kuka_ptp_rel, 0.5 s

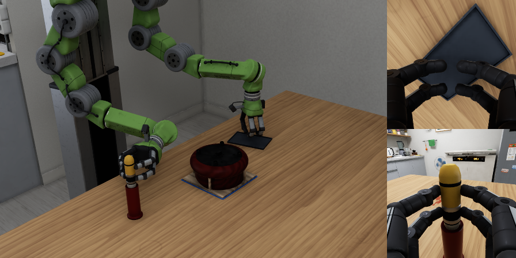R joints -13 -35 51 63 -54 -109 -134, 407 -378 152, 23 -97 0, -97 -23 -1, 22, tips 18 -20 145, 18 18 144, -18 19 145, -18 -19 145. L joints 2 -14 68 40 38 -115 -6, 505 212 33, 0 0 -100, -75 66 0, 11, tips 18 13 131, 18 -14 130, -18 -13 131, -18 13 131. Torso joints 708. Base. Camera 1258 -1321 883, -50 75 -43, 84 54 -4

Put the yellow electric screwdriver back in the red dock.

R: GRIP(24.1)
R: SET_thumb({thumb_x 0.0, thumb_y -28.2, thumb_z 13.7})
R: SET_index({index_x 0.0, index_y 38.2, index_z 21.9})
R: SET_middle({middle_x 0.0, middle_y 38.9, middle_z 21.7})
R: SET_ring({ring_x 0.0, ring_y -39.3, ring_z 23.4})
L: PTP_REL {A1 3.00, A2 -0.92, A3 3.51, A4 0.23, A5 2.29, A6 -4.18, A7 -0.71}
L: GRIP(11.2)
